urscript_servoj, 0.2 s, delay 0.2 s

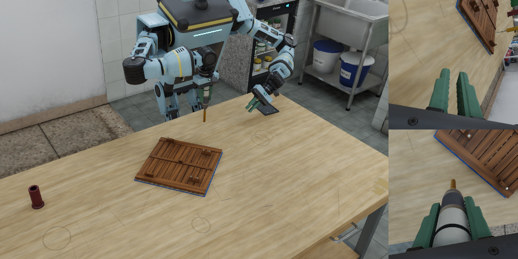R joints 105 47 -81 124 -90 96 76, 395 -183 251, 1 0 -100, 2 -100 0, 31. L joints 67 55 -78 112 -73 33 -2, 400 96 109, 5 -84 -53, -52 -48 71, 12. Torso joints 460. Base. Camera 1628 -1096 1143, -67 47 -57, 56 83 3
servoj([1.8406, 0.8136, -1.4142, 2.1601, -1.5699, 1.6812, 1.3278]) # right
rq_move(182) # right
servoj([1.1765, 0.9629, -1.3546, 1.9567, -1.2707, 0.5819, -0.0414]) # left
rq_move(228) # left
set_torso([0.460])
set_base([0.000, 0.000, 0.0000])

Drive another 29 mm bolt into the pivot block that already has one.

servoj([1.7960, 1.1001, -1.3856, 2.3215, -1.5671, 1.6645, 1.2013]) # right
rq_move(252) # right
servoj([1.3447, 1.0616, -1.5127, 2.1002, -1.6113, 0.7038, 0.8812]) # left
set_base([0.000, 0.000, 0.0001])
